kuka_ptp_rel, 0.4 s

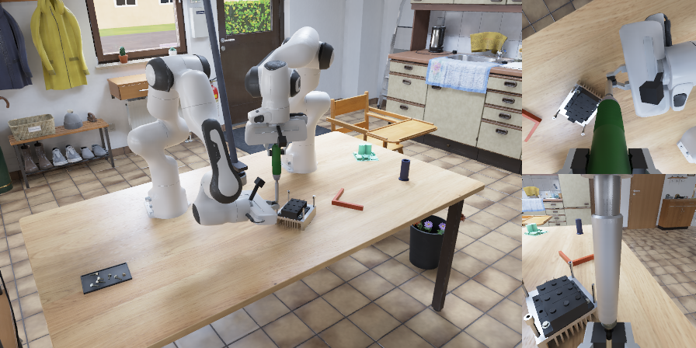R joints 12 21 -8 140 103 81 20, 515 -143 152, 18 98 -13, 98 -18 0, 4. L joints 25 23 27 87 -11 72 29, 518 -133 351, 1 -1 -100, -42 -91 0, 30. Camera 1548 -870 845, -76 50 -41, 56 83 -3

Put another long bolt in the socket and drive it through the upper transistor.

R: PTP_REL {A1 -0.05, A2 -1.05, A3 -0.08, A4 0.46, A5 -0.29, A6 -0.17, A7 0.56}
R: GRIP(4.4)
L: PTP_REL {A1 0.00, A2 0.03, A3 -0.01, A4 0.06, A5 -0.02, A6 -0.09, A7 0.01}
L: GRIP(0.2)
